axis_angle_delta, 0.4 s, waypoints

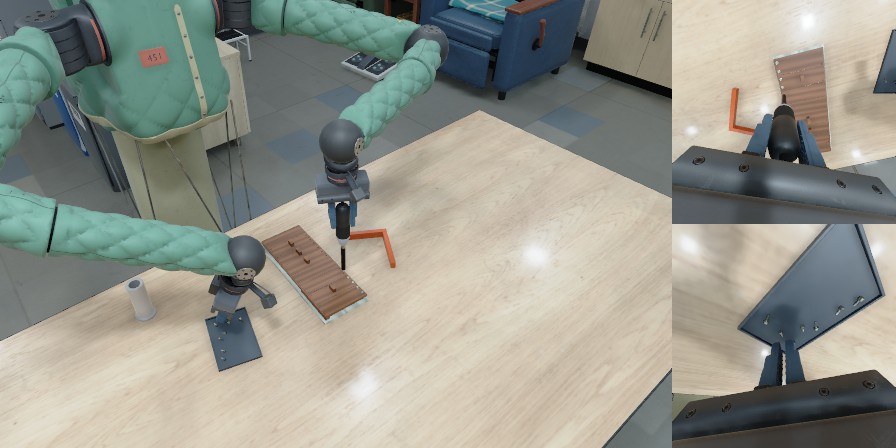R 662 -203 791, -29 -25 -93, 66 -76 0, 6. L 729 95 949, 0 0 -100, -50 -87 0, 32. Base. Camera 1422 -450 1693, -61 46 -65, 62 78 -2

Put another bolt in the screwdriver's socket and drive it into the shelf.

right position: 0.0 0.0 0.0; gripper: 0.8
left position: 0.2 -0.1 -0.4; gripper: 0.0
base: 0.0 0.0 0.0
